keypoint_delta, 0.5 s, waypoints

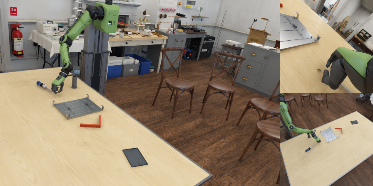R -516 876 1764, -5 100 -6, -46 -8 -89, 2, tips 18 34 106, 18 60 108, 6 43 74, -10 40 66. Base. Camera 1657, 6 40 91, 99 -15 0

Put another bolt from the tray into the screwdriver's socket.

R506511500501501500501501500t500499501i501500500m500500500r500500500 B499500500
